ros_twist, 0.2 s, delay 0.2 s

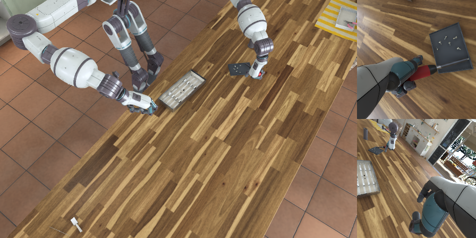R 559 -581 283, 0 0 -100, 86 51 0, 17, tips 25 32 133, 26 85 135, 9 55 93. L 889 153 55, 43 46 -78, 23 78 58, 0, tips 84 -118 98, 31 -41 84, 7 -41 73. Base. Camera 1125 -1093 1469, -30 42 -86, 82 58 0

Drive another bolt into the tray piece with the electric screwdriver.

right_twist: {linear: {x: 0.000, y: 0.000, z: 0.000}, angular: {x: 0.00, y: 0.00, z: 0.00}}
right_gripper: {position: 0.017}
right_thumb: {thumb_x: 0.000, thumb_y: 0.000, thumb_z: 0.000}
right_index: {index_x: 0.000, index_y: 0.000, index_z: 0.000}
right_middle: {middle_x: 0.000, middle_y: 0.000, middle_z: 0.000}
left_twist: {linear: {x: 0.014, y: -0.011, z: 0.027}, angular: {x: 0.00, y: 0.00, z: 0.00}}
left_gripper: {position: 0.000}
left_thumb: {thumb_x: 0.000, thumb_y: 0.000, thumb_z: 0.000}
left_index: {index_x: 0.000, index_y: 0.000, index_z: 0.000}
left_middle: {middle_x: 0.000, middle_y: 0.000, middle_z: 0.000}
cmd_vel: {linear: {x: 0.000, y: 0.000}, angular: {z: 0.00}}
